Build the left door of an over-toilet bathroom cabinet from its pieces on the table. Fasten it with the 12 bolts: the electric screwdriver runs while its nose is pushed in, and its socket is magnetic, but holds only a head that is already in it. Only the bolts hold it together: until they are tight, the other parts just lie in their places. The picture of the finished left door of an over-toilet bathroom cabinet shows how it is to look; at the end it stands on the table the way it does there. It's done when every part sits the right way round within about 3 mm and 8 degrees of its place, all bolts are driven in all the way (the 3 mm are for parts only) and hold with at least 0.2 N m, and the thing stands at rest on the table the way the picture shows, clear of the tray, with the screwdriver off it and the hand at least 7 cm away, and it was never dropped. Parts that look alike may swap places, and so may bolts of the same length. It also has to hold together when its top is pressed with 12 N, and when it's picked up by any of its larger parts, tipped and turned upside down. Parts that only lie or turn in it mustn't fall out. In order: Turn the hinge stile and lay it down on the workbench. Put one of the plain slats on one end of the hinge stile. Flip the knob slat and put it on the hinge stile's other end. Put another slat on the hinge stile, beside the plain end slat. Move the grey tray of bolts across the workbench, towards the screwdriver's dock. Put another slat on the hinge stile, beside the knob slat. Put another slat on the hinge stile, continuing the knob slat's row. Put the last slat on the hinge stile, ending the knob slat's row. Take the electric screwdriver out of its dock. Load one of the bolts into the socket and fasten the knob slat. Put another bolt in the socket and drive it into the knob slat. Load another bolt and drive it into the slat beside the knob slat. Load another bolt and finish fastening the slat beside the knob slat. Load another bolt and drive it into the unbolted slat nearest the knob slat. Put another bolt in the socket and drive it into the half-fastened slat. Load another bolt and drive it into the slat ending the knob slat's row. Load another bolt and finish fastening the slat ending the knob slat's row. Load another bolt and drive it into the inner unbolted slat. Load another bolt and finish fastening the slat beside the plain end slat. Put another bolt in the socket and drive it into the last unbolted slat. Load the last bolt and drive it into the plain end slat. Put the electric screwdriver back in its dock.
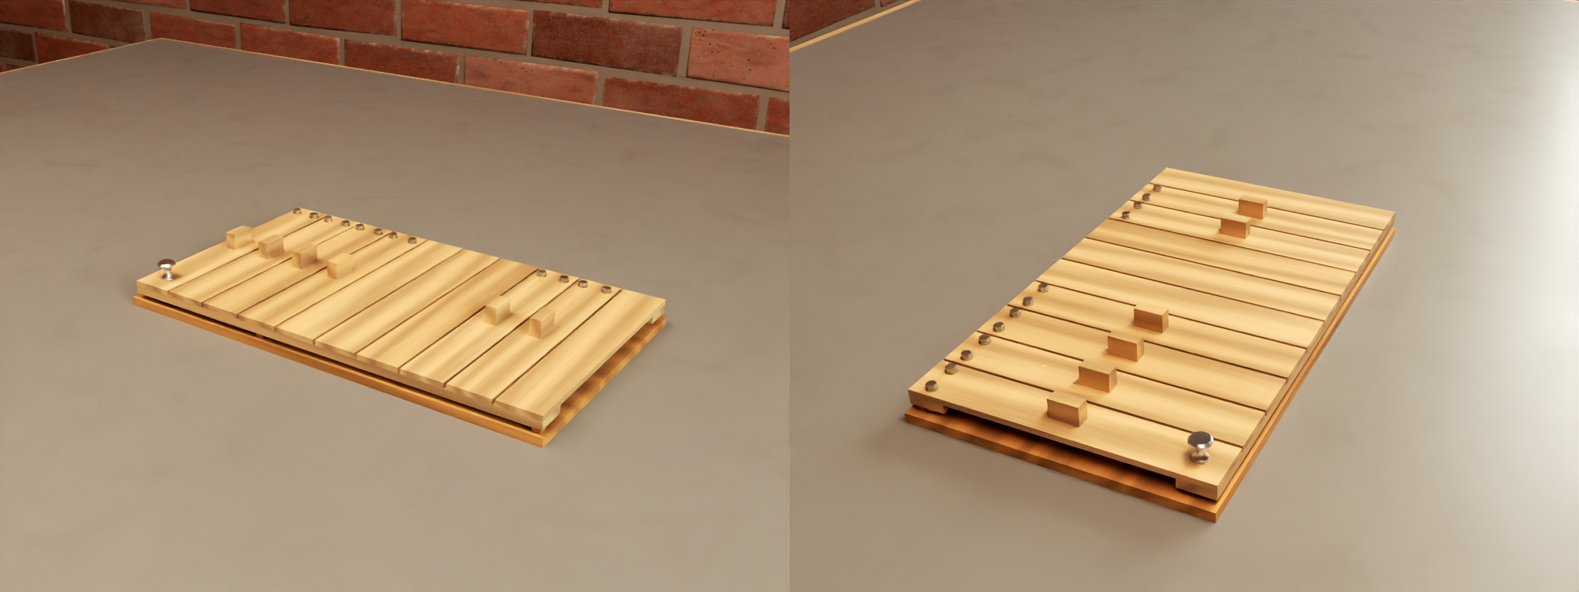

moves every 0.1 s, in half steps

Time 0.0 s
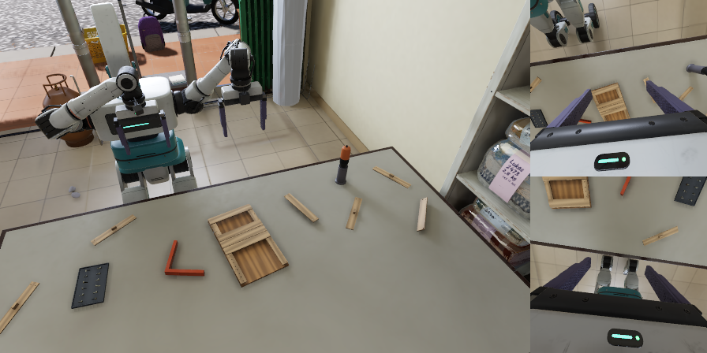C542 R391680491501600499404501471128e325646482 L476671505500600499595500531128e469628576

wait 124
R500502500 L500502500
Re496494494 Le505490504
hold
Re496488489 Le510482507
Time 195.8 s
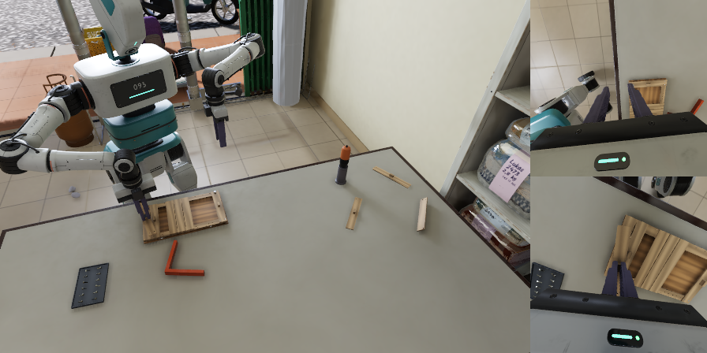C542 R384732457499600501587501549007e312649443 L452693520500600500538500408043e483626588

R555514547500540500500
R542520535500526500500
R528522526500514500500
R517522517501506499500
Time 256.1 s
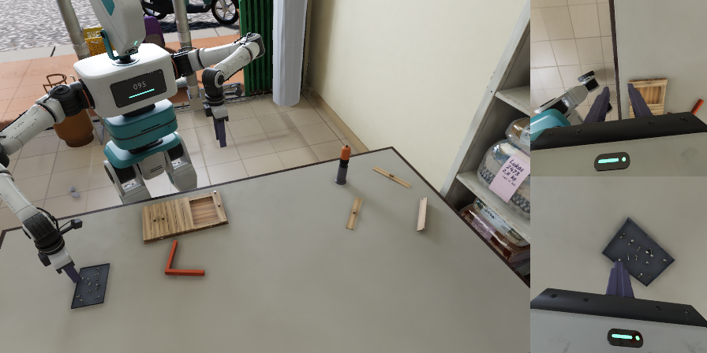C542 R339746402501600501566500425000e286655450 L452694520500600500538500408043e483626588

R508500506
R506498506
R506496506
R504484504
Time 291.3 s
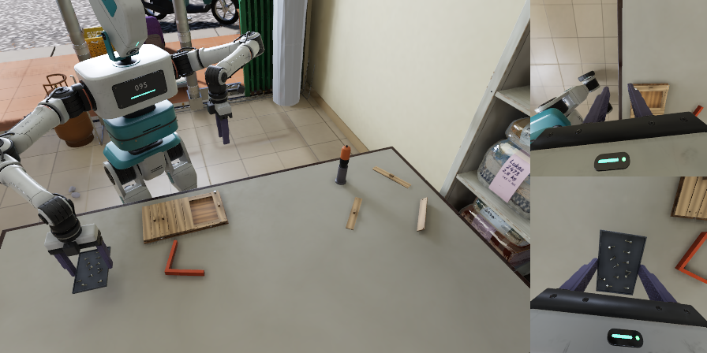C542 R363726398499600502597500526096e302648444 L455694527500600500545500411043e482627595

R544494504499494501500 L513500526500494500500 B500500537
R544494505499494498500 L509500526500492500500 B500500545
R541494506499494498500 L508500527500492500500 B500500552
R539492509500494500500 L506500525500494500500 B500500558
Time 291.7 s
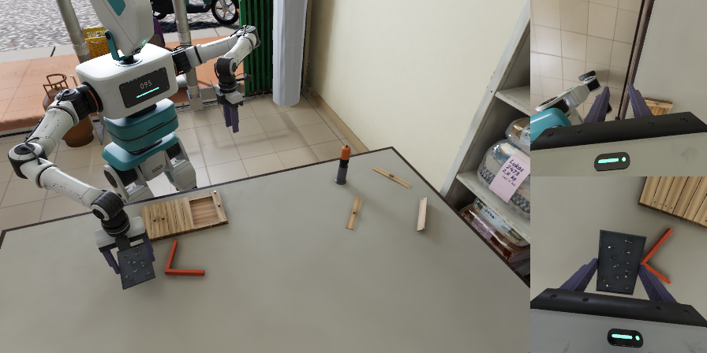C542 R397726403499600501590501544096e327648437 L461694547500600500562500421043e477628618

R536492510500494500500 L505500525500494500500 B500500563
R531492512499494498500 L504498521500494500500 B500500569
R526492511497494499500 L502498520500496500500 B500500573
R524492513 L500500518500496500500 B500500576
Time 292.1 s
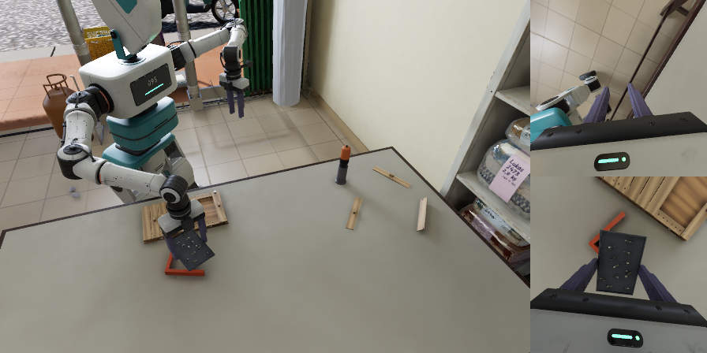C542 R438726420499600500575501566096e361649436 L463694575500600500580500439043e463629647

R519492510500496500500 L500500515500496500500 B500500579
R513492508 L497500511 B500500581
R508492508 L496500509500498500500 B500500581
B500500580
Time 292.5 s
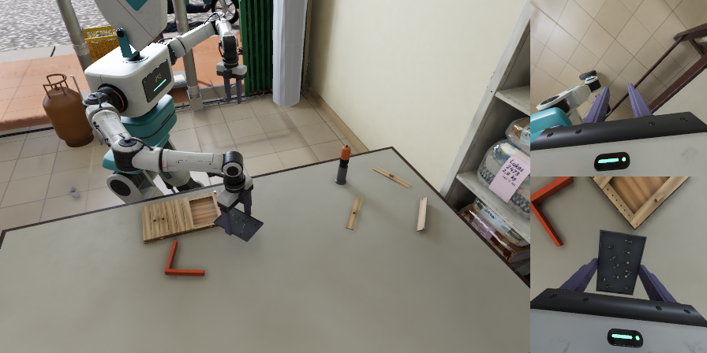C542 R471726444498600500558501581096e397649444 L459694601500600500592500460043e439630673

B500500579
R498494496 L500498498 B500500577
R494494494 L502498496500502500500 B500500574
R490492490 L502500494 B500500570
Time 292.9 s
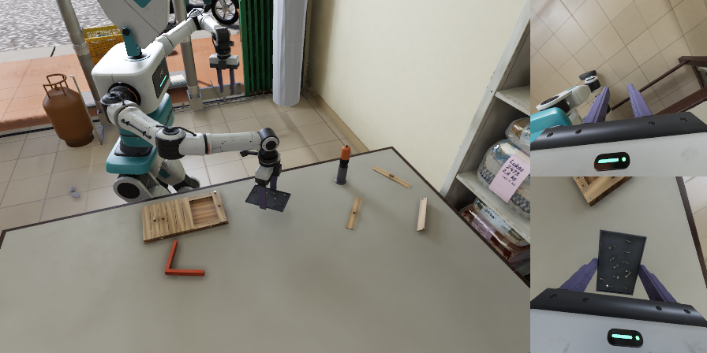C542 R499726478498600500535501594096e425649457 L447694627500600499599500485043e412630690

R490492485500504500500 L503500490500504500500 B500500565
R487492482 L506500487 B500500559
R486494477500504498500 L509500486500504500500 B500500553
R486494474500506498500 L510498484500506500500 B500500547
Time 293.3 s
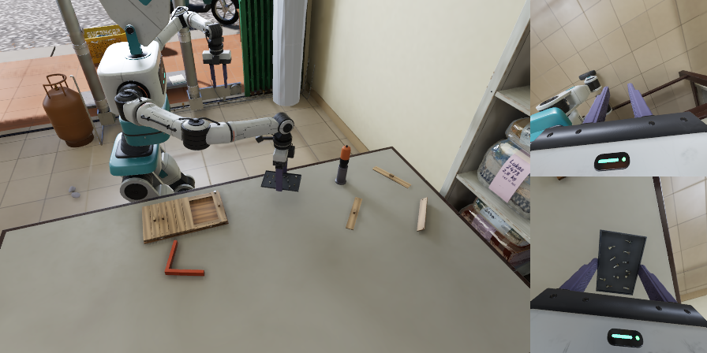C542 R511726500499600500521500598096e442649468 L438694639500600499600500499043e392629697

R484492470500506500500 L513498485500506500500 B500500539
R484492467500506500500 L514500484500506500500 B500500531
R484494462500506500500 L516500480500506500500 B500500523
R484494459500508500500 L517500479500506500500 B500500515
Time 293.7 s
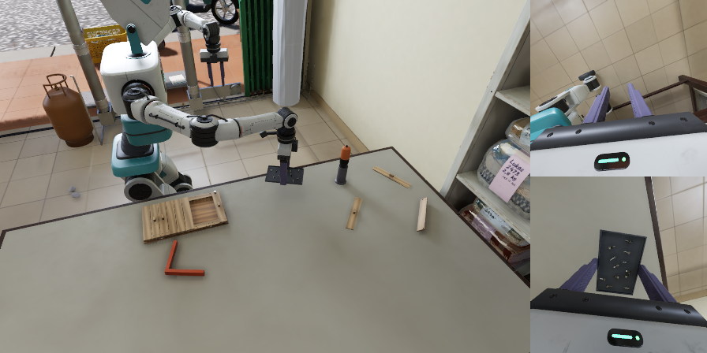C542 R514726506499600500517501599096e448648472 L435694643500600499600500504043e383628698

R483494458500508500500 L517500479500508500500
R482494460500508500500 L515500480501508498500
R486494468 L512498483501506498500
R490492483500502500500 L508498492
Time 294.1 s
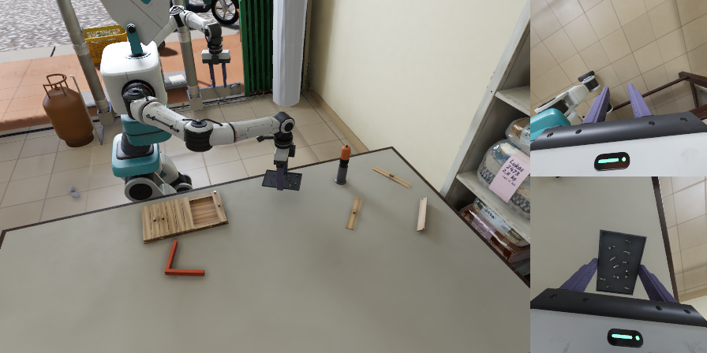C542 R511726499499600500521500598096e444648466 L438694639500600500600500499043e387628695

R495492496 L503500497
hold
hold
hold
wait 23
